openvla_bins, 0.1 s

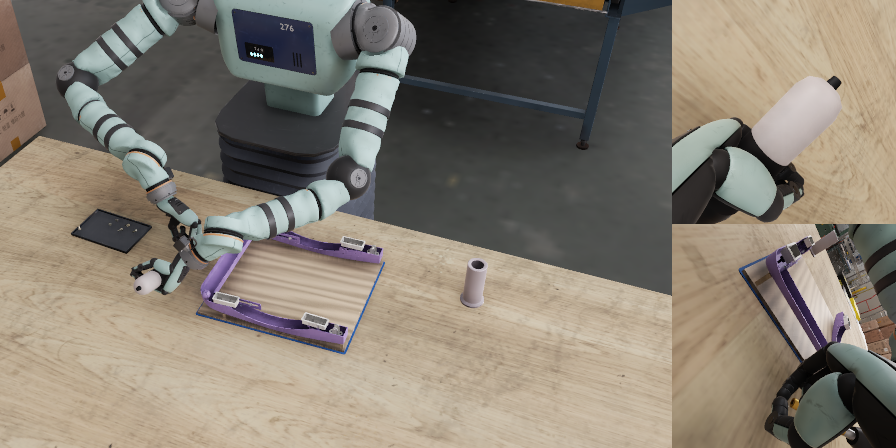R -322 50 1669, -10 89 44, 89 28 -36, 0, tips 15 34 90, 16 44 91, 5 38 53. L -391 99 1526, -97 -10 20, 5 -96 -27, 0, tips 13 -31 102, 17 -37 103, 4 -36 101. Base. Camera 1132, 1 -77 -64

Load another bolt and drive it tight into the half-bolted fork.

132 130 128 128 118 122 0 128 128 128 128 128 128 128 128 128 128 128 128 128 128 128 0 128 128 128 128 128 128 128 128 128 128 128 128
